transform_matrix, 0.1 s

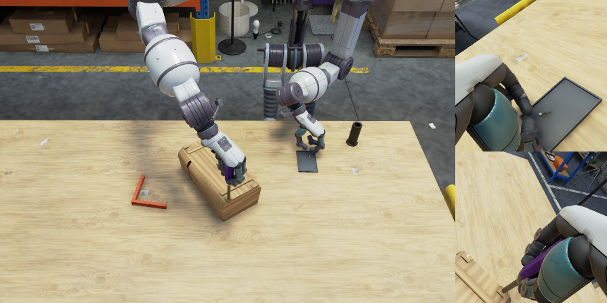R 745 -313 246, -2 -2 -100, 66 75 -3, 19, tips 22 37 154, 33 76 154, 9 77 154. L 425 18 22, 16 -3 -99, -38 -93 -3, 0, tips 24 -44 133, 27 -73 135, 9 -54 92. Base. Camera 1587 -331 1260, -68 1 -73, 1 100 1
right matrix: -0.752 0.659 -0.018 0.745 0.659 0.752 -0.023 -0.313 -0.002 -0.029 -1.000 0.246; gripper: 0.019; thumb: 0.022 0.037 0.154; index: 0.033 0.076 0.154; middle: 0.009 0.077 0.154
left matrix: 0.911 -0.378 0.162 0.425 -0.378 -0.925 -0.032 0.018 0.162 -0.032 -0.986 0.022; gripper: 0.000; thumb: 0.024 -0.044 0.133; index: 0.027 -0.073 0.135; middle: 0.009 -0.054 0.092
base: 0.000 0.000 0.000

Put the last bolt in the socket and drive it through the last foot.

right matrix: -0.753 0.658 -0.017 0.745 0.658 0.752 -0.022 -0.313 -0.002 -0.027 -1.000 0.244; gripper: 0.004; thumb: 0.023 0.054 0.149; index: 0.032 0.068 0.152; middle: 0.009 0.070 0.152
left matrix: 0.912 -0.378 0.161 0.425 -0.378 -0.925 -0.032 0.018 0.161 -0.032 -0.986 0.022; thumb: 0.024 -0.045 0.133
